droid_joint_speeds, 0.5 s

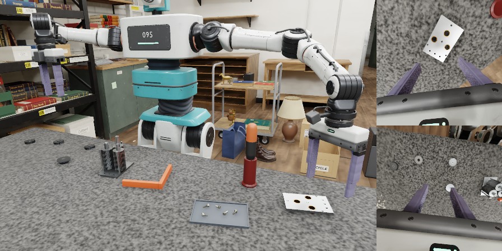R joints 107 65 -96 118 -80 95 -128, 391 -290 255, 0 0 -100, 0 100 0, 60. L joints 37 85 -55 61 95 -72 -61, 334 691 67, 0 0 -100, -58 -81 0, 103. Torso joints 380. Base. Camera 1063 647 451, -84 -44 -32, -45 89 -3

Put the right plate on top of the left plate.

[0.00, 0.00, 0.00, 0.00, 0.00, 0.00, 0.00, 0.53, 0.00, -0.07, 0.01, 0.05, -0.07, 0.02, -0.36, 0.24, 0.000, 0.000, 0.000, 0.000]
